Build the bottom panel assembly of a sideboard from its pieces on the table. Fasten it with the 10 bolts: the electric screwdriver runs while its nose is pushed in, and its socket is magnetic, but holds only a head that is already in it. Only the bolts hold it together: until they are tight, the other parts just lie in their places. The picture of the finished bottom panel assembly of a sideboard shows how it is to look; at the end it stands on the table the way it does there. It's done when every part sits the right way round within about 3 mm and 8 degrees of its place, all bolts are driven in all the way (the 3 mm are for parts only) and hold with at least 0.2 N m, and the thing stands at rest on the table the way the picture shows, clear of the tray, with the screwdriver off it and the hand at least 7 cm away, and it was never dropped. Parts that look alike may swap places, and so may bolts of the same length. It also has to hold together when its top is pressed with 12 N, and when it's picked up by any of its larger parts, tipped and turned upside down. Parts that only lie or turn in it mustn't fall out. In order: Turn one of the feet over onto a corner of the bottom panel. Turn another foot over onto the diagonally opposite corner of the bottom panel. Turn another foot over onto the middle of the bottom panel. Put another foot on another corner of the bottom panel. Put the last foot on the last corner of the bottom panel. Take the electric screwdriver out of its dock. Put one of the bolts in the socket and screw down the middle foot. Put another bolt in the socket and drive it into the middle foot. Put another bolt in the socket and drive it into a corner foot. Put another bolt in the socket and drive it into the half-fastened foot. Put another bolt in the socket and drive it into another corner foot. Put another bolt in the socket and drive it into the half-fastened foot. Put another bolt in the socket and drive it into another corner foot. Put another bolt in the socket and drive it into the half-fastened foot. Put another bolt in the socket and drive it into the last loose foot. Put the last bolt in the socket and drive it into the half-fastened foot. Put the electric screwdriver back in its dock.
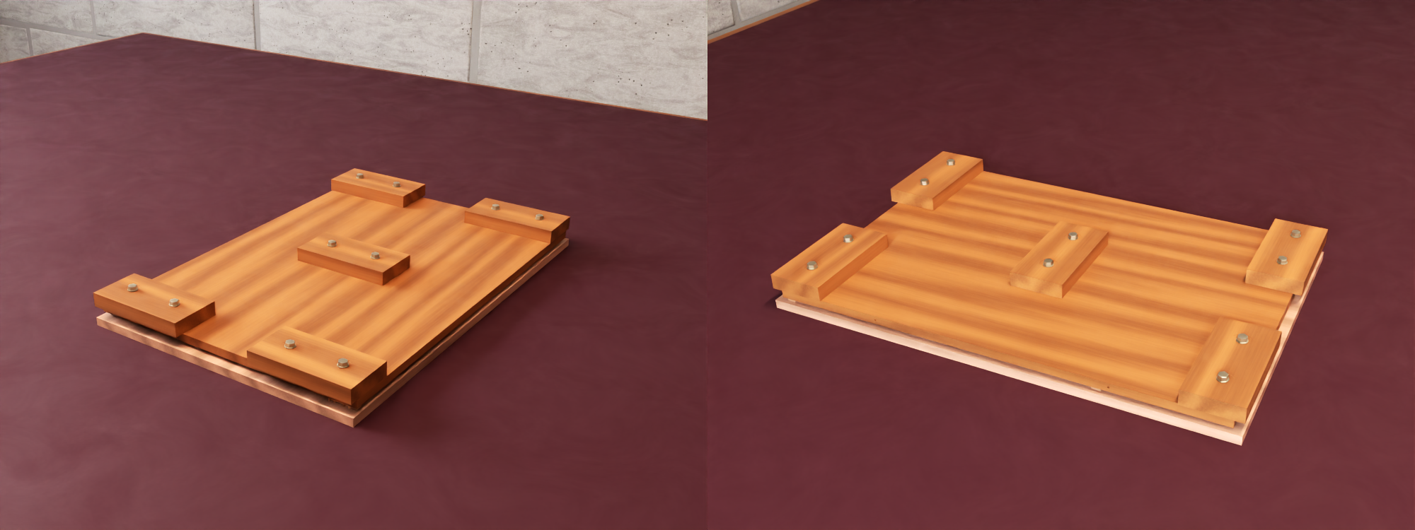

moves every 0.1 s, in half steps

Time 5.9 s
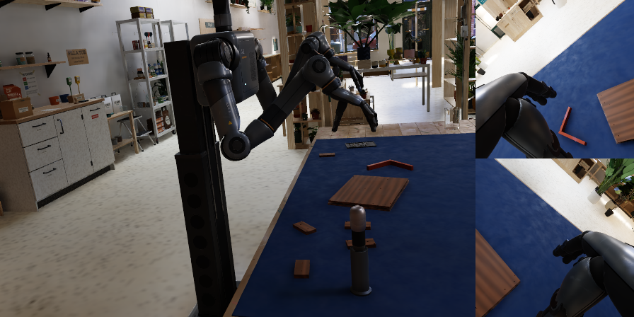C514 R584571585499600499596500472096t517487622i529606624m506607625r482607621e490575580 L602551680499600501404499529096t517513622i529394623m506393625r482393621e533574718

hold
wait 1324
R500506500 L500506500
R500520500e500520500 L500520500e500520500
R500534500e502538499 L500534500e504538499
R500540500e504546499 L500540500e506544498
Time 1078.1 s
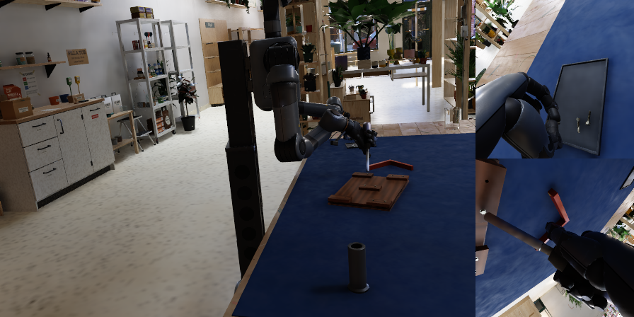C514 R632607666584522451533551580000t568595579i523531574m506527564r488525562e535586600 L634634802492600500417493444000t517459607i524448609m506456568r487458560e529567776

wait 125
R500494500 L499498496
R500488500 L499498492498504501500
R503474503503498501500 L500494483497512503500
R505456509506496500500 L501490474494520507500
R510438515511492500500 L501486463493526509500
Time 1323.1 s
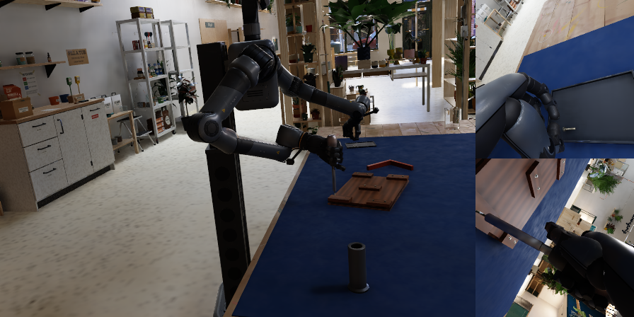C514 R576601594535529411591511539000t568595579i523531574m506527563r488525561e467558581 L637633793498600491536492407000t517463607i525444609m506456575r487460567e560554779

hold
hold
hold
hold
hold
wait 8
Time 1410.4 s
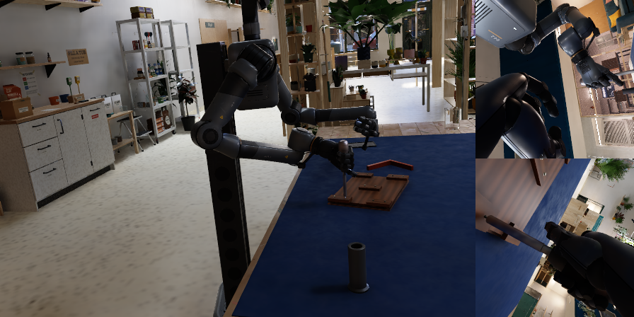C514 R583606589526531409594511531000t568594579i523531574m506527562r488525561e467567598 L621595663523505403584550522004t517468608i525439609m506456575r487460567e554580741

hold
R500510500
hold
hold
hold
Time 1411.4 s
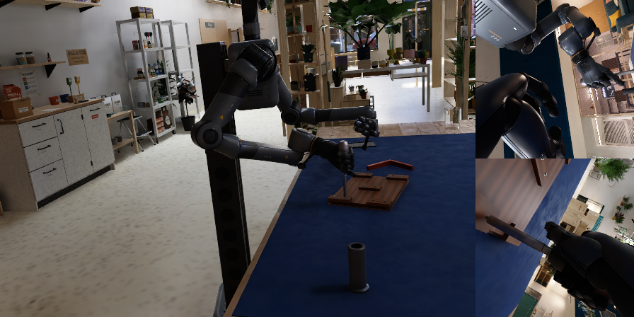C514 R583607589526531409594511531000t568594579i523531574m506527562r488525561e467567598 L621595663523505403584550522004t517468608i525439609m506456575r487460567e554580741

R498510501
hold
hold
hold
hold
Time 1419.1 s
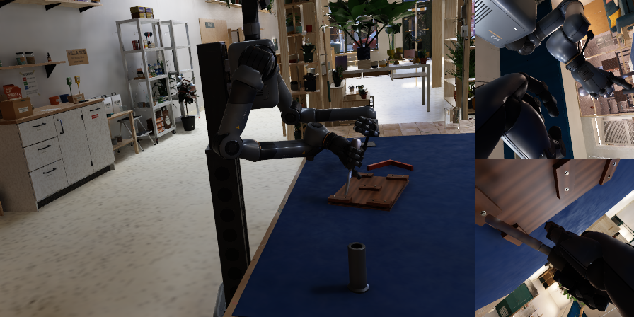C514 R592605598520509403585548522000t569594579i523531574m506527562r488525561e482580610 L621595663523505403584550522004t517468608i525439609m506456575r487460567e554580741

hold
R499498498
hold
hold
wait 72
R498496501
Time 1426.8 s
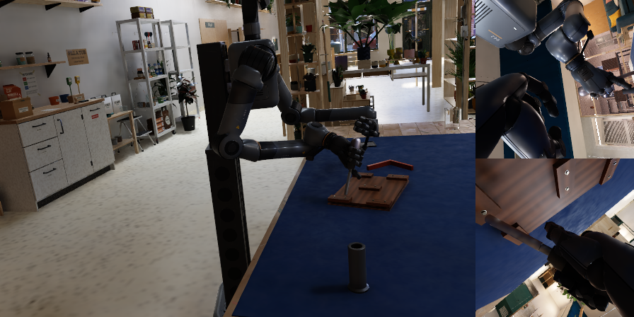C514 R592605598520509403585548522000t569594579i523531574m506527562r488525561e482580610 L621595663523505403584550522004t517468608i525439609m506456575r487460567e554580741

R498488501
R495480493502502499500
R492472479502504499500
R489468461501506497500
R484468442502508495500
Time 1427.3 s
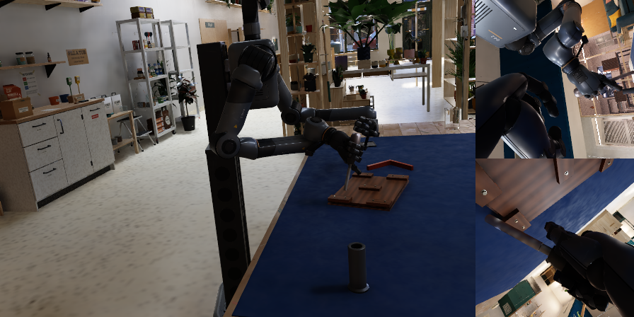C514 R590598592517509402586547520000t569594579i523531574m506527562r488525561e480579610 L621595663523505403584550522004t517468608i525439609m506456575r487460567e554580741

R478472425503512492500
R473478412505514492500
R467480403503516492500
R465478402503516492500
R465478402505516490500
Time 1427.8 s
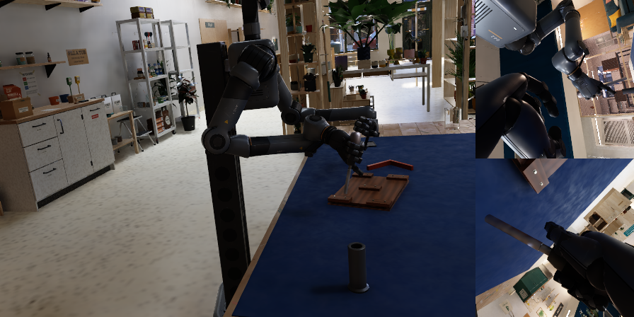C514 R582592567505512401591540509000t569594579i523531574m506527562r488525561e473574604 L621595663523505403584550522004t517468608i525439609m506456575r487460567e554580741

R467482397505516490500
R468484394503516492500
R467484397503516492500
R467482401503516490500
R468482401503516490500
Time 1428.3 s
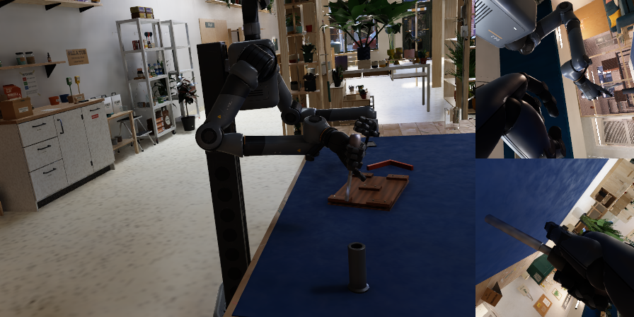C514 R573588539491515402595531496000t569594579i523531574m506527562r488525561e469570600 L621595662523505403584550522004t517468608i525439609m506456575r487460567e554580741

R471484402505514492500e500492472
R475482400505514492500
R473480397503516492500
R469480396503516492500
R465480398505516490500
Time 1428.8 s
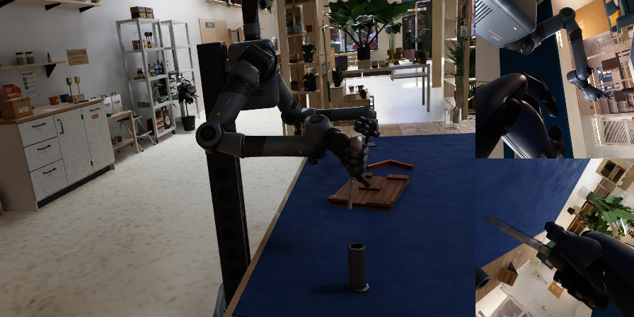C514 R565584511479520404596524484000t569594579i523531574m506527562r488525561e471569593 L621595662523505403584550522004t517468608i525439609m506456575r487460567e554580741

R464482400505516490500e511492466
R467482403503516490500
R470484404503516492500
R471484402505514492500
R470482400505514492500
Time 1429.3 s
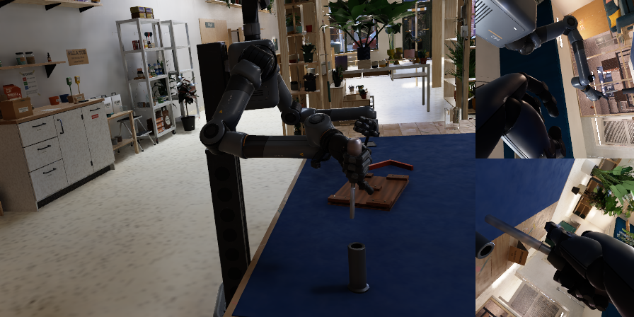C514 R557579484467526409594517471000t569594579i523531574m506527562r488525561e476567583 L621595662523505403584550522004t517468608i525439609m506456575r487460567e554581741

R468484401503516490500
R468488405503514492500
R474496420503512492500e524488463
R482506441502510495500
R487516460503506497500
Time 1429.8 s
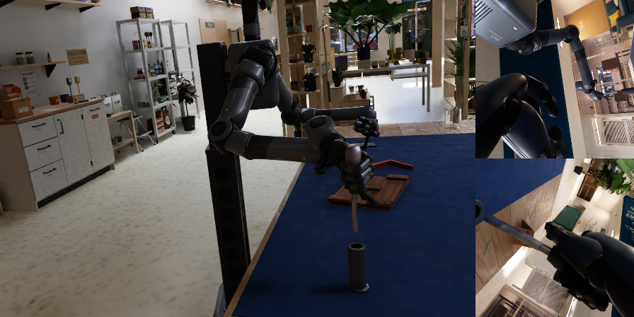C514 R550579463458530414591512460000t569594579i523531574m506527562r488525561e484565574 L621595662523505403584550522004t517468608i525439609m506456575r487460567e554581741

R492522479501502497500
R496522491
R499516498
R501506502
hold
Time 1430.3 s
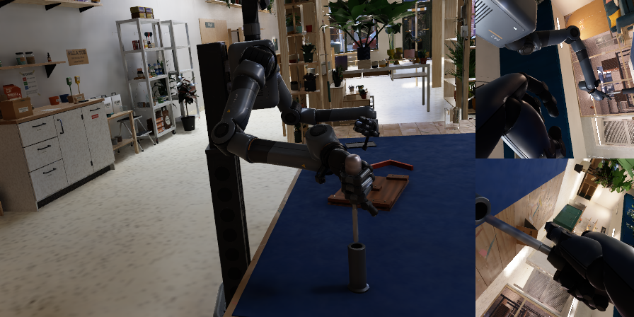C514 R549583461458530415591511459000t569594579i523531574m506527562r488525561e486566574 L621595662523505403584550522004t517468608i525439609m506456575r487460567e554581741

hold
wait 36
R498500501
R498504501
R501508502502500499500
R503510503
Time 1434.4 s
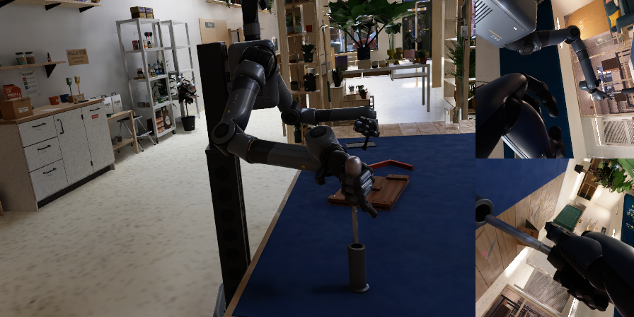C514 R549584461458531415591512460000t569594579i523531574m506527562r488525561e486567574 L621595662523505403584550522004t517468608i525439609m506456575r487460567e554581741

R501516504
R501526504
R501536504
R501542502
R500548500
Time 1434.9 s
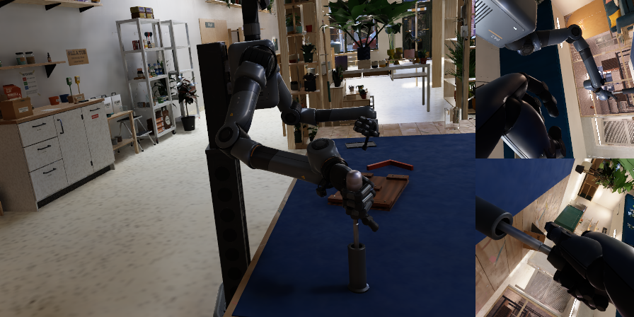C514 R549594461458531415591512459000t569594579i523531574m506527562r488525561e489570576 L621595662523505403584550522004t517468608i525439609m506456575r487460567e554581741

R502552499
R502552499501500497500
R502548499
R501538502
R501524504
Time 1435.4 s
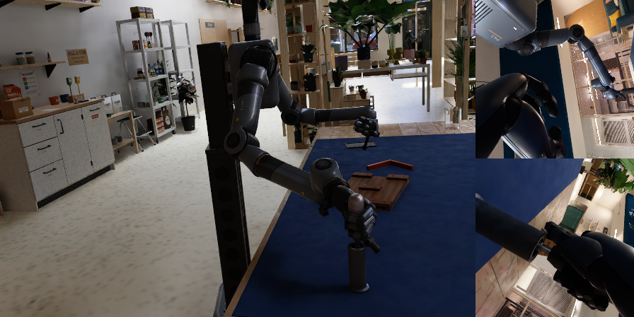C514 R550606461458531415591511459000t569594579i523531574m506527562r488525561e495575580 L621595662523505403584550522004t517468608i525439609m506456575r487460567e554581741

R501512502
hold
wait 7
R498500501
R496502501
R498506501
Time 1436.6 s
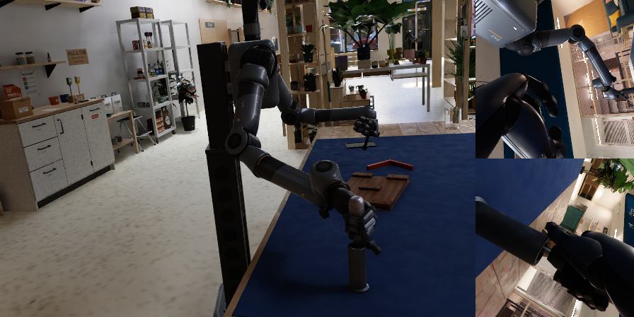C514 R550607461458532415591511459000t567595579i523531574m506527562r488525561e496575580 L621595663523505403584550522004t517468608i525439609m506456575r487460567e554581741

R498510501
R498512501
R496514501
R497498499500500500500
hold
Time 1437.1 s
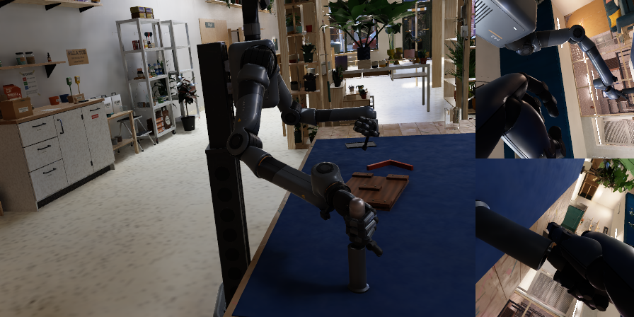C514 R551609462458532415591510459000t566596578i523531574m506527562r488525560e497576581 L621595663523505403584550522004t517468608i525439609m506456575r487460567e554581741

hold
hold
hold
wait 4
R496500500499498503500i500500494m500502495r500502496
Ri500506507m500506511r500507510
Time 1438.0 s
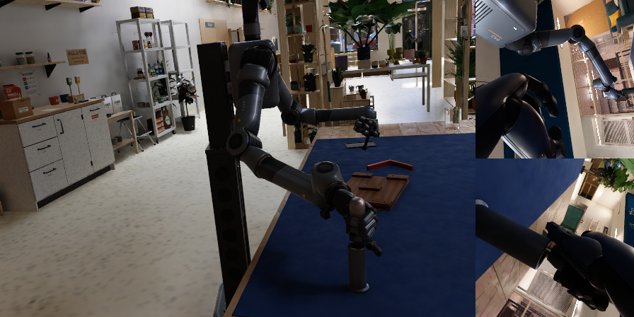C514 R551608462458532415591511459000t567595578i523531574m506527562r488525560e497576581 L621595663523505403584550522004t517468608i525439609m506456575r487460567e554581741

R493500498i502526524m500522534r499522532
Ri503542527m500550546r497546539
R495500498500500500500i504544520m500551536r496552532
Rt502498501i503533509m500540516r497536515
Rt503498501i501514503m500517503r499514505
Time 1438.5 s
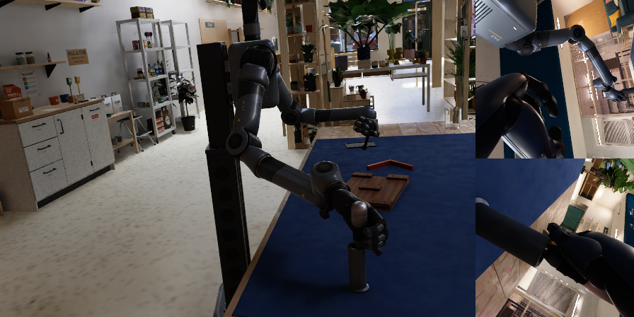C514 R550608461458532415591511459000t565596579i527579604m506579610r484577605e497576580 L621595663523505403584550522004t517468608i525439609m506456575r487460567e554581741

Ri500503500r500503501
Ri500498500
Rt503498500r500500499
Ri500499500
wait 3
Rt504497501
hold
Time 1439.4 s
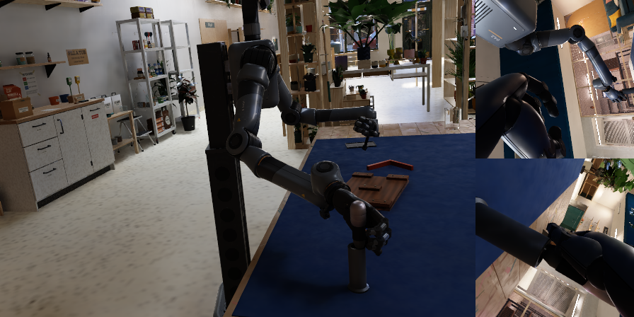C514 R550608461458532415591511459000t566595579i527581605m506585611r484579605e497576580 L621595663523505403584550522004t517468608i525439609m506456575r487460567e554581741

hold
hold
R494504502t504498500
R497506510
R501506519t505497500
